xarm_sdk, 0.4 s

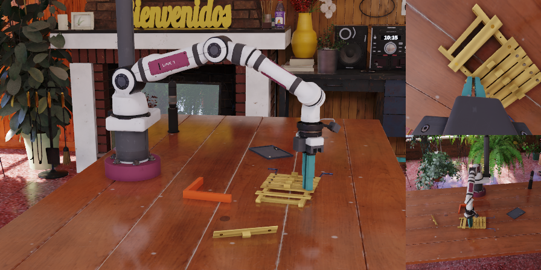R 530 -112 27, -1 -1 -100, -53 85 -1, 6. Camera 556 -1611 514, -20 95 -23, 98 20 -1
arm.set_servo_cartesian([529.9, -111.9, 26.7, -179.7, -0.9, -147.9])
arm.set_gripper_position(64)

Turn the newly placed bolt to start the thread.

arm.set_servo_cartesian([531.0, -112.3, 26.6, -179.4, -0.6, -196.8])
arm.set_gripper_position(170)
